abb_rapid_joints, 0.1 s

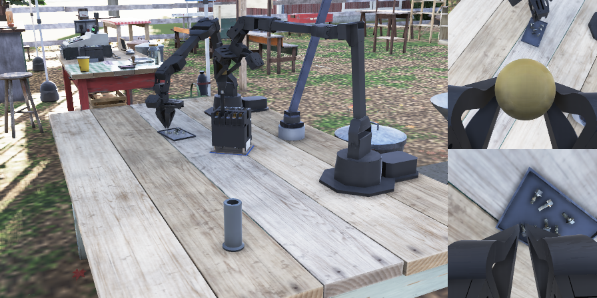R joints 30 20 101 -1 61 165, 414 -266 34, -2 -3 -100, -72 70 0, 8. L joints 60 6 80 0 63 -1, 302 42 265, 25 -44 -86, -88 -48 -1, 35. Camera 897 1484 525, -36 -88 -31, -92 39 -2
T_ROB_R: MoveAbsJ [30.3,19.7,101.0,-0.8,61.1,164.8], vmax, fine, tool0;
T_ROB_R: g_MoveTo 8.1;
T_ROB_L: MoveAbsJ [60.4,5.8,80.3,0.3,63.5,-1.3], vmax, fine, tool0;
T_ROB_L: g_MoveTo 35.2;

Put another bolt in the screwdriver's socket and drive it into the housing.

T_ROB_L: g_MoveTo 25.1;
